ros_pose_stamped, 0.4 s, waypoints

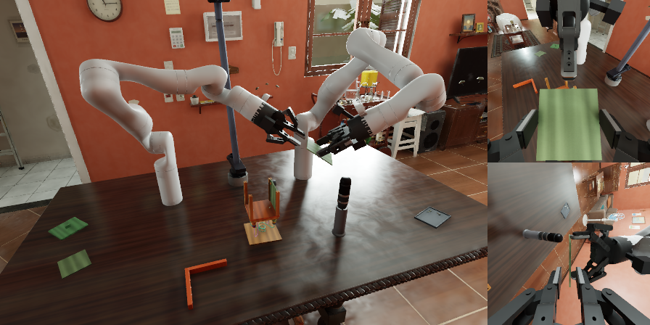R 426 102 371, 42 73 -55, 27 48 84, 22. L 465 169 340, -42 -73 -54, -87 50 0, 85. Camera 1140 -254 665, -87 22 -43, 27 96 -5
right_pose: {position: {x: 0.4261, y: 0.1016, z: 0.3714}, orientation: {x: 0.227, y: 0.850, z: 0.459, w: 0.123}}
right_gripper: {position: 0.0219}
left_pose: {position: {x: 0.4653, y: 0.1690, z: 0.3397}, orientation: {x: 0.439, y: -0.760, z: 0.240, w: 0.415}}
left_gripper: {position: 0.0850}

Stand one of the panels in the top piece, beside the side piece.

right_pose: {position: {x: 0.4429, y: 0.1305, z: 0.3513}, orientation: {x: 0.227, y: 0.849, z: 0.462, w: 0.119}}
left_pose: {position: {x: 0.4653, y: 0.1690, z: 0.3398}, orientation: {x: 0.439, y: -0.760, z: 0.240, w: 0.415}}
left_gripper: {position: 0.0784}
